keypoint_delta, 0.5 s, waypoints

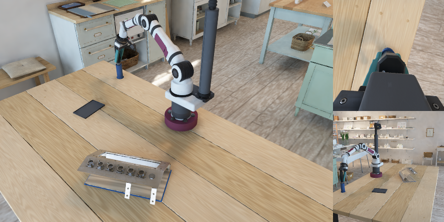R -310 722 1545, -29 94 18, 55 1 84, 28. Camera 850, 0 59 81, 100 0 0

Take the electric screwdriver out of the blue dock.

R498438502517502522486501476
